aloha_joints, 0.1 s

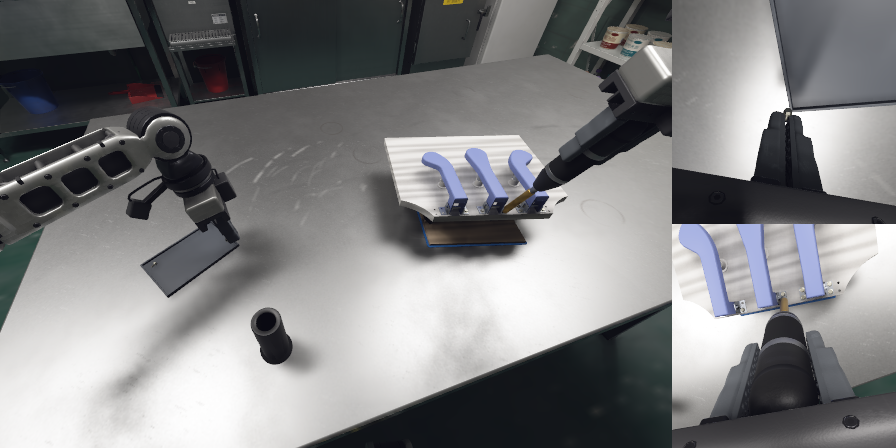R joints 106 81 -89 112 97 -85 34, 421 -349 997, 29 15 -94, -1 -99 -16, 37. L joints 64 38 -69 88 78 -85 -22, 484 160 802, -2 -20 -98, 92 37 -9, 2. Torso joints 350. Base. Head -4 48. Camera 118 -6 1222, 67 -5 -74, -7 -100 0
[1.109, 0.670, -1.211, 1.534, 1.365, -1.484, -0.392, 0.01, 1.846, 1.414, -1.560, 1.958, 1.691, -1.476, 0.590, 0.33, 0.350, 0.000, 0.000, 0.000, -0.071, 0.838]

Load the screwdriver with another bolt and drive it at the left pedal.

[1.059, 0.672, -1.140, 1.547, 1.420, -1.436, -0.124, 0.00, 1.844, 1.496, -1.542, 2.015, 1.698, -1.426, 0.567, 0.24, 0.350, 0.000, 0.000, 0.000, -0.073, 0.838]
